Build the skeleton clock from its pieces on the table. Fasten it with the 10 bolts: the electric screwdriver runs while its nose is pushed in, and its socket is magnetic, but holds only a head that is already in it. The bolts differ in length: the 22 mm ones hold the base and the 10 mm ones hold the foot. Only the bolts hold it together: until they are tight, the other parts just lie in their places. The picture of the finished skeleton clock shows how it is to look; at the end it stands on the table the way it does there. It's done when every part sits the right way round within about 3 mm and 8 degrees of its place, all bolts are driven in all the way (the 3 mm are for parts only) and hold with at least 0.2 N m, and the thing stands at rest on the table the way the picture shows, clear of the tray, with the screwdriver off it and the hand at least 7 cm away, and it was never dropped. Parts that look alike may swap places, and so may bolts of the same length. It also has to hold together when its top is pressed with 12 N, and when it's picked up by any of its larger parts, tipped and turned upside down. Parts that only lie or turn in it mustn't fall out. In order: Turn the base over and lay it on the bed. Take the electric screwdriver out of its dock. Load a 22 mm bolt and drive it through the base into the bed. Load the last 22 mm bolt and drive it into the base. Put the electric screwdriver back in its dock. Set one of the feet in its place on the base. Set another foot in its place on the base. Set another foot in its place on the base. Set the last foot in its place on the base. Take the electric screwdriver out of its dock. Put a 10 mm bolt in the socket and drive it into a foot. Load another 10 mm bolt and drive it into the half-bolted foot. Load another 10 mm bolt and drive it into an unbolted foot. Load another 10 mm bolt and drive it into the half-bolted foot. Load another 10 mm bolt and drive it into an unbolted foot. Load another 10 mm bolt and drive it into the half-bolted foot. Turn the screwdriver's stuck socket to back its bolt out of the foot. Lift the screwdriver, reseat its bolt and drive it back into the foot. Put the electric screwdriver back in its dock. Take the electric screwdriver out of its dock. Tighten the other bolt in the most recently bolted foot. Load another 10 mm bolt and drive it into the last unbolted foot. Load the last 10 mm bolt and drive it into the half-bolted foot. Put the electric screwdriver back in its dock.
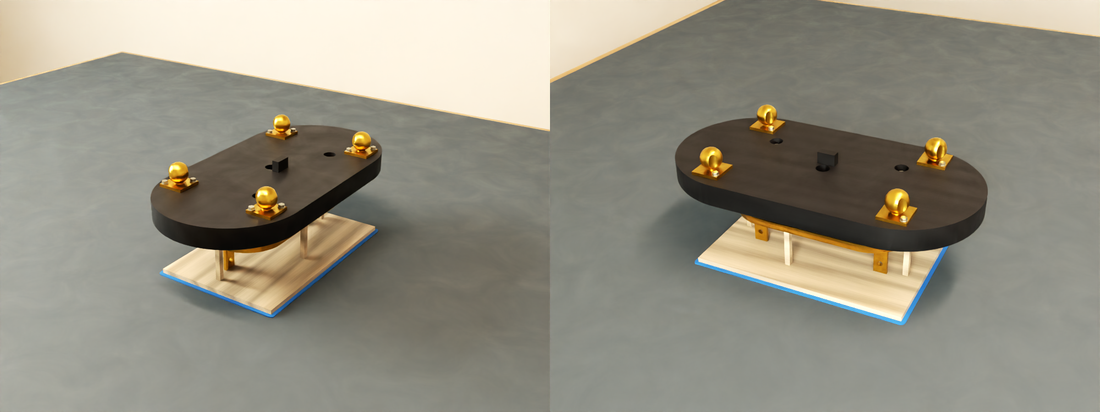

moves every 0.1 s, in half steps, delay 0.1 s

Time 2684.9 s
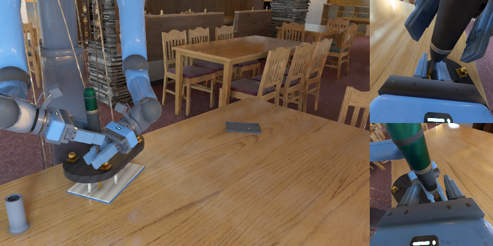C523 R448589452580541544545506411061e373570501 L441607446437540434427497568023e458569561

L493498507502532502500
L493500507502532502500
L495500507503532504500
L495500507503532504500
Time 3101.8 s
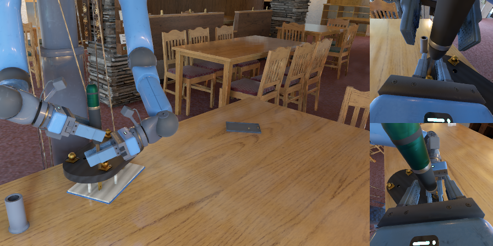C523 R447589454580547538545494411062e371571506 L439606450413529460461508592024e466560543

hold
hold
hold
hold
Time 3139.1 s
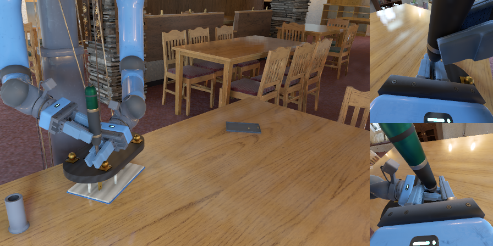C523 R446589451590539479473512404039e359574534 L443607445463537415409505542014e453572572

hold
hold
hold
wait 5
L498502500499500496514
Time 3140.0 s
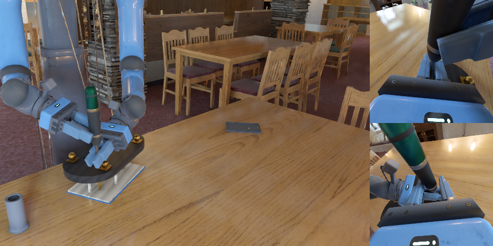C523 R446589451590539479473512404039e359574534 L443607445463538415409505542014e453572572

L498502500499500496510
hold
R500500490 L500502500
hold
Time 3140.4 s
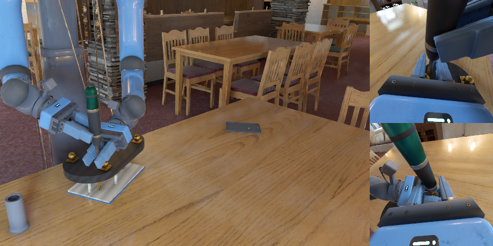C523 R446588450590539479473512405038e359574534 L443607445463538415409506542024e453573572

R497500494498502500500 L498502498500510500500
L494500501502522500500
R499500496498502500500 L492500503502530502500
R500502498 L492500503502532502500
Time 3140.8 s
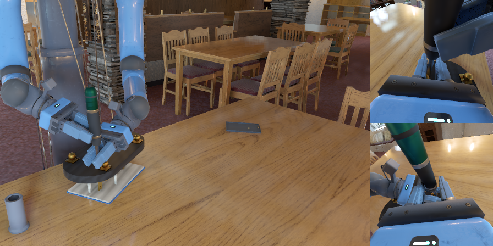C523 R446588450590539478472511405038e359574534 L442607445454538420415506552024e454572570

L493500505502532502500
R498502500498502500500 L493498505502532502500
L493500505504532501500
L493500505504532499500
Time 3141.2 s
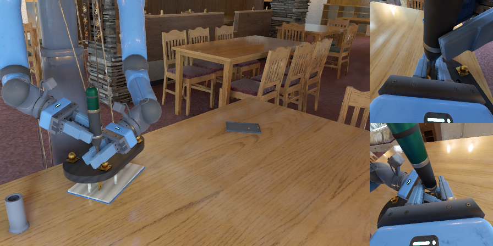C523 R446588450589538477471510405037e359574535 L440607446436538434430504571024e458570562

L493500505502532502500
L493500507502532502500
L495498507502532502500
L497500507502532500500
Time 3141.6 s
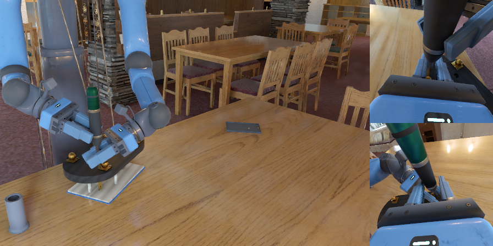C523 R446589450590538477472510405038e359574535 L439607448421539452449503586024e462565551

L497500505502522500500
L498500502502510500500
hold
L500500498500500500476
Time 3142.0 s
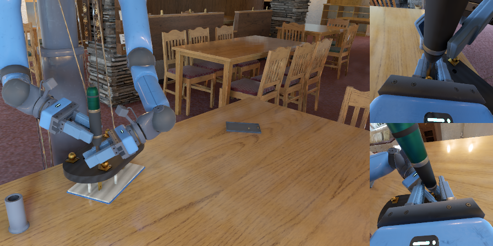C523 R446589450590538477472510405038e359574535 L439607449416539463461502592024e465560543

hold
hold
hold
hold
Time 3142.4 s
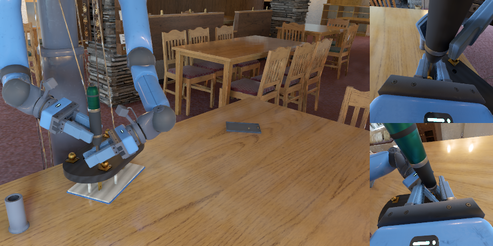C523 R446589451590538478472510404039e359574535 L439607448416539462460502592015e465560543

hold
hold
hold
hold
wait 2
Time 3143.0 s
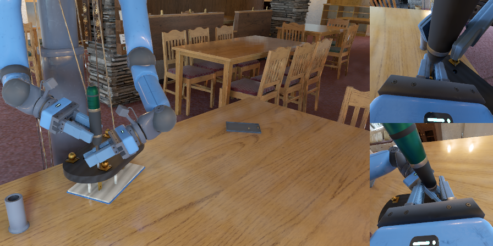C523 R446589451590538478472510404038e359574535 L439607448416539463460502592014e465560542

hold
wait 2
L496502503500498500500
R498500490502502500500 L498504500500492498500
R498500488504502499500 L498504500500486498500
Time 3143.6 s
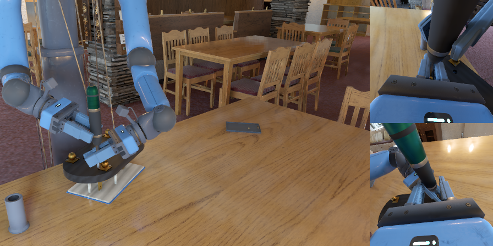C523 R446589451590538478472510404039e359574535 L439607448416539462459502591014e465560543

L500504498500484498500
R499498492498504500500 L500504498498484500500
R499498494496504503500 L500502500498484500500
R499498494 L500502500498484498500
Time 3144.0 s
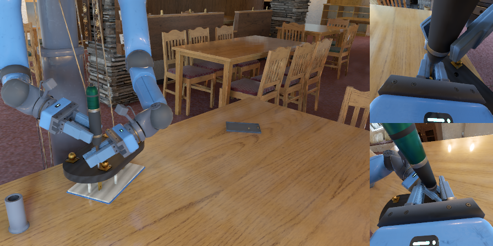C523 R446589451590538478472510404038e359574535 L439607447421539452449502586014e463563548

R499498492500502500500 L502502500498484498500
R498498490502502498500 L502502500498484498500
R498498486504502499500 L502502500498484498500
R498500486504504499500 L502502500498484500500
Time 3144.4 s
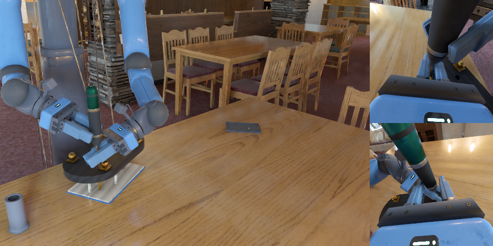C523 R446589451590539479473511404039e359574535 L440607447428539443439503579014e461566554

R498498488 L502502500498484498500
R500498490498504500500 L502502500498482498500
R501498492496504501500 L502504500498484498500
R501498492 L502504500498484498500
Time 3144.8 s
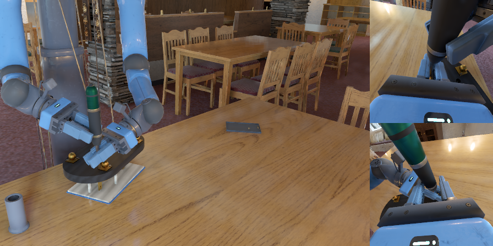C523 R446589451590539479473511404039e359574535 L441607446435539434430503571014e459569559

R500498490 L502504498498484498500
R498498488504502499500 L502502498497484496500
R498498486506502497500 L502502500497482496500
R500498486504504497500 L502502500498482498500
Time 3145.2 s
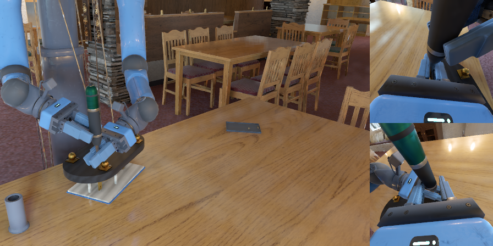C523 R446589451590539480473512404039e359574535 L441607445444539427422504562014e457570564

L502502500496484499500
R498498488498504500500 L504502499495484497500
L504502499497484496500
L504502499497484496500
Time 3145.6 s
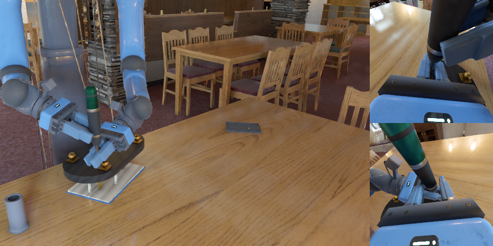C523 R446589451590539480473512404039e359574534 L442607445454538420415505552014e455572568

R500498488 L504502499497484496500
R500498488502504500500 L504502499497486496500
hold
hold
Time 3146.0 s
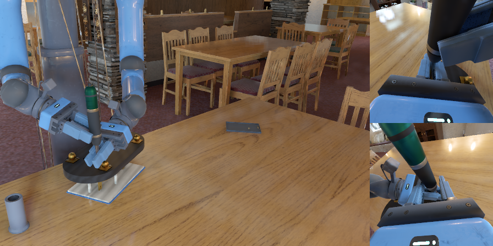C523 R446589451590539480473512404039e359574534 L443607445462538416410505543014e453572571

hold
hold
hold
hold
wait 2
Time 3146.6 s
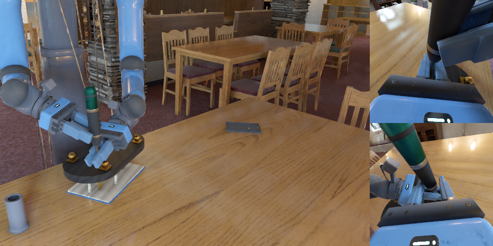C523 R446589451590539480473512405039e359574534 L443607445462538416410505542014e453572572

hold
hold
hold
hold
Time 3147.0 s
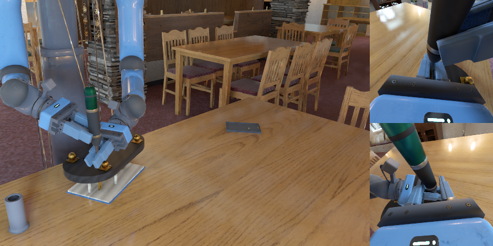C523 R446589451590539479473512405039e359574534 L443607444463538416410505542014e453572572

hold
hold
hold
hold
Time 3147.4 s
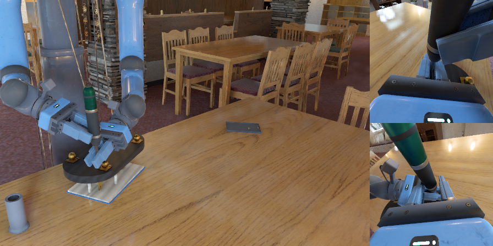C523 R445589450590539479472512405038e359574534 L443607444463538416410505543014e453572572

hold
R501498496
L503502504
hold
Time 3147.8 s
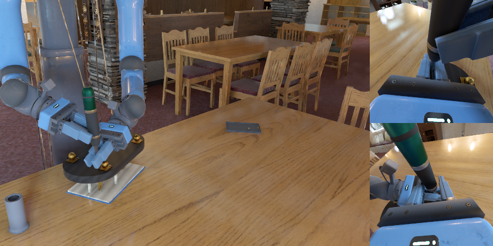C523 R446589450590539479472513405038e359574534 L443607444463538415410505542014e453572572

hold
hold
hold
hold
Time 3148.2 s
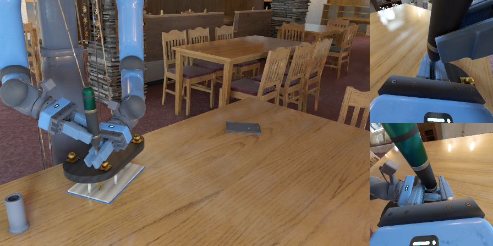C523 R446589450590539479472513405038e359574534 L443607444463538415410506542014e453572572

hold
hold
hold
hold
